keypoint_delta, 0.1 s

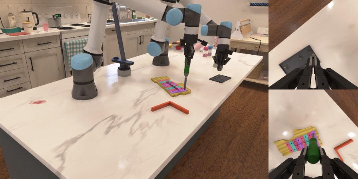R 308 315 1159, -1 100 0, 3 0 -100, 29. L 588 416 1366, -9 96 -28, -98 -14 -17, 3. Camera 516, 0 39 92, 100 -1 0

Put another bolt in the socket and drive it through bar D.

R500505500501500472499500529 L490508503495488474486488468
